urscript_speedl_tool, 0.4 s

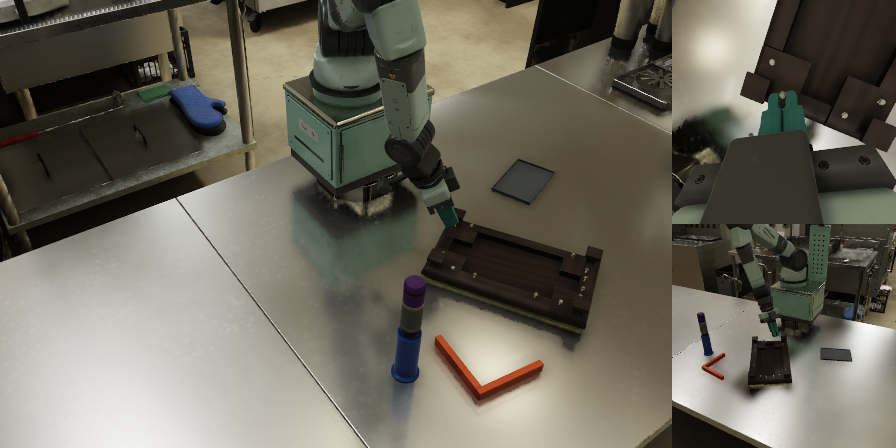R 227 807 961, 43 90 10, 9 7 -99, 6. Camera 882, 0 65 76, 100 0 0

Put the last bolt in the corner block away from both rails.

speedl(in_tool([-0.010, 0.004, 0.011, -0.01, 0.02, 0.02]), a=5)
rq_move(255)
